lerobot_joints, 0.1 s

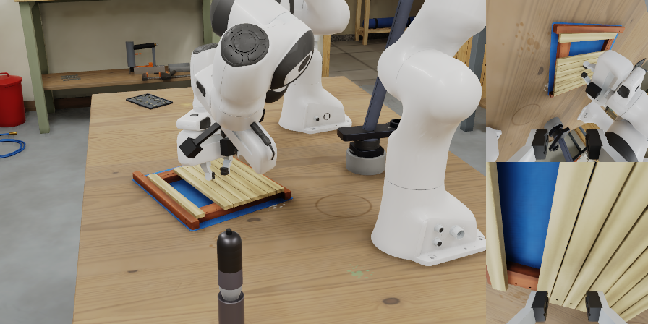R joints 65 27 -10 128 34 20 78, 400 88 70, -1 18 -98, -80 -59 -11, 36. L joints 2 -20 -9 159 44 59 -10, 403 306 230, -4 -64 -77, 44 -70 56, 36. Camera 587 1299 625, -18 -90 -40, -98 21 -2
{"right_j1.pos": 64.9, "right_j2.pos": 27.3, "right_j3.pos": -10.3, "right_j4.pos": 127.7, "right_j5.pos": 33.8, "right_j6.pos": 19.7, "right_j7.pos": 77.8, "right_grip.pos": 45, "left_j1.pos": 1.6, "left_j2.pos": -20.4, "left_j3.pos": -9.1, "left_j4.pos": 158.7, "left_j5.pos": 43.6, "left_j6.pos": 58.8, "left_j7.pos": -10.4, "left_grip.pos": 45}

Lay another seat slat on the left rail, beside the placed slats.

{"right_j1.pos": 48.2, "right_j2.pos": 23.8, "right_j3.pos": 5.7, "right_j4.pos": 131.9, "right_j5.pos": 42.0, "right_j6.pos": 13.2, "right_j7.pos": 52.3, "right_grip.pos": 45, "left_j1.pos": -2.7, "left_j2.pos": -22.1, "left_j3.pos": -11.2, "left_j4.pos": 161.0, "left_j5.pos": 34.9, "left_j6.pos": 59.6, "left_j7.pos": -13.4, "left_grip.pos": 45}
